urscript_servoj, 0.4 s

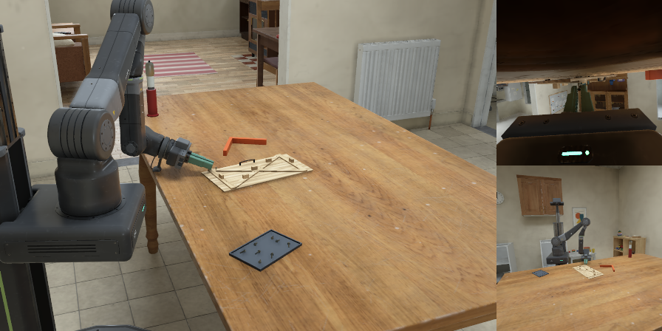R joints -79 67 117 -95 71 4, 330 336 790, 94 -12 -33, 13 99 0, 6. Torso joints 432. Base. Camera 396 -1154 1420, 3 92 -39, 100 -3 0
servoj([-1.3829, 1.1690, 2.0405, -1.6563, 1.2464, 0.0738])
rq_move(241)
set_torso([0.432])
set_base([0.000, 0.000, 0.0000])

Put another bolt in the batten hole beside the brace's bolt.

servoj([-1.3765, 1.1712, 2.0423, -1.6647, 1.2469, 0.0782])
rq_move(255)
